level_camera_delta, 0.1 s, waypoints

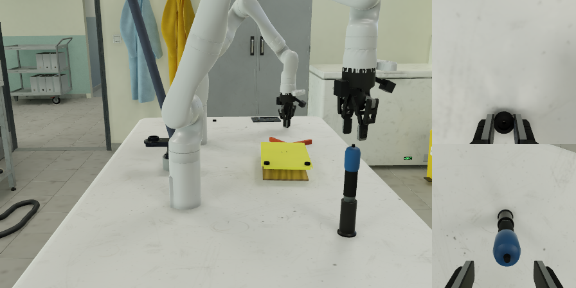R 331 266 1044, 0 100 0, 27 0 -96, 59. L 341 505 2130, 0 100 0, -65 0 -76, 19. Camera 1303, 0 28 96, 100 1 0

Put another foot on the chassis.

R499499501 L502484462500500500497
